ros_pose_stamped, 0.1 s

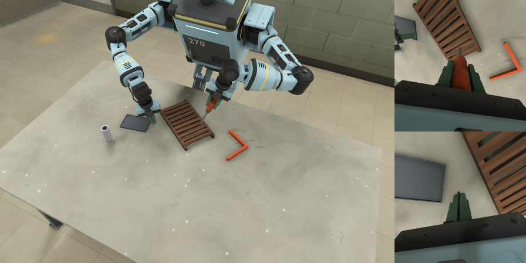R 526 -99 56, -7 13 -99, -59 79 15, 2. L 437 181 214, 14 -30 -94, -16 93 -32, 29. Base. Camera 1301 524 1118, -58 -28 -76, -43 90 0
right_pose: {position: {x: 0.5258, y: -0.0987, z: 0.0556}, orientation: {x: 0.312, y: -0.947, z: -0.075, w: 0.014}}
right_gripper: {position: 0.0019}
left_pose: {position: {x: 0.4373, y: 0.1809, z: 0.2142}, orientation: {x: -0.089, y: 0.981, z: -0.160, w: 0.058}}
left_gripper: {position: 0.0294}
base: {forward: 0.0000, left: 0.0000, turn_left: 0.000}

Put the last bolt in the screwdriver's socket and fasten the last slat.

right_pose: {position: {x: 0.5230, y: -0.0679, z: 0.0613}, orientation: {x: 0.143, y: -0.982, z: -0.114, w: 0.041}}
right_gripper: {position: 0.0002}
left_pose: {position: {x: 0.4403, y: 0.1861, z: 0.2156}, orientation: {x: -0.120, y: 0.966, z: -0.218, w: 0.072}}
left_gripper: {position: 0.0002}
